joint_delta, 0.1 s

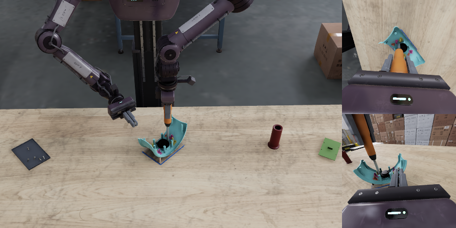R joints 32 35 -119 84 67 -5 -128, 406 -47 106, 81 56 -15, 57 -82 -1, 2. L joints 99 21 -126 102 -55 1 79, 429 89 184, 0 -1 -100, 100 0 0, 35. Torso joints 855. Base. Camera 1567 87 1176, -75 1 -66, 1 100 0

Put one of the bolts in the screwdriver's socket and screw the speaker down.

R500496501497502503496498 L496501497498502499498465 B500500500
